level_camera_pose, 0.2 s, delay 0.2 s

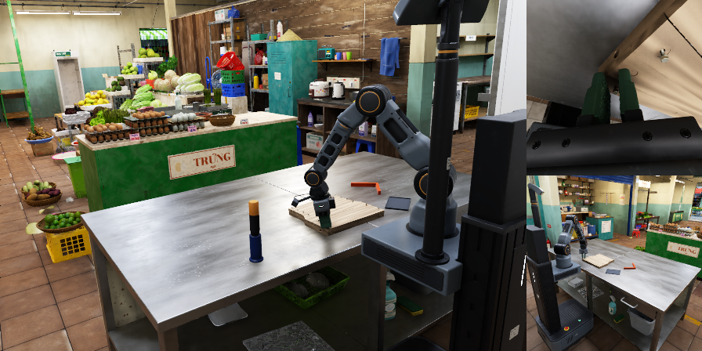R 208 613 1442, 19 98 -2, 14 0 99, 14. Base. Camera 1415, -1 28 96, 100 4 0
R552653610519598498514500599014 B500500500

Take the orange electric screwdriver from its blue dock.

R551640607516599498512500599054
